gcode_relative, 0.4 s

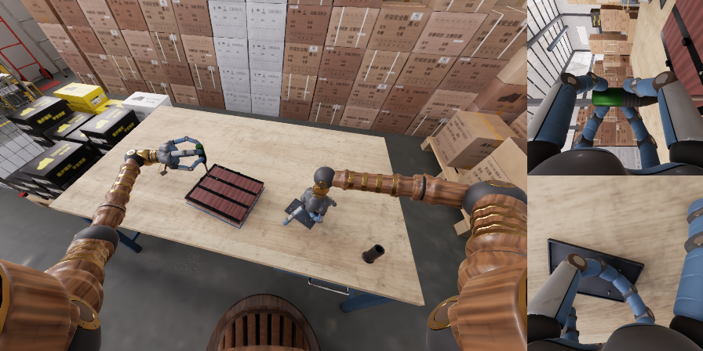R 559 -226 6, 0 0 -100, -93 -37 0, 0, tips 0 -8 162, 134 0 167, 0 8 162, -135 0 167. L 766 299 219, 17 -99 -1, -71 -11 -69, 40, tips 0 32 177, 31 1 177, -1 -28 177, -29 -1 177. Base. Head 0 50. Camera 115 1 834, 64 0 -77, 0 -100 0

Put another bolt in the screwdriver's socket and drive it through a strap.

T1 G91 G1 X-0.2 Y1.0 Z10.1
T2 G91 G1 X0.0 Y0.0 Z0.0 A0.0 B0.0 C0.0 S25.6
T2 M100 (thumb) 0.0 0.0 1.0
